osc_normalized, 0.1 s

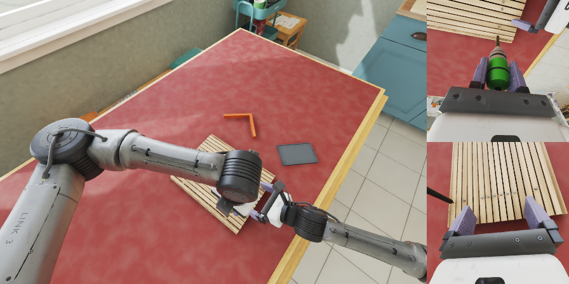R 403 -150 48, 54 66 -53, 78 -63 0, 94. L 352 -48 197, -1 0 -100, -63 -77 1, 37. Base. Head 0 58. Camera 229 0 681, 54 0 -84, 0 -100 0

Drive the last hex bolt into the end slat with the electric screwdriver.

[0.000, 0.000, 0.000, 0.000, 0.000, 0.000, -1.00, 0.000, 0.000, 0.000, 0.000, 0.000, 0.000, 0.41, 0.000, 0.000, 0.000, 0.000, 0.000]
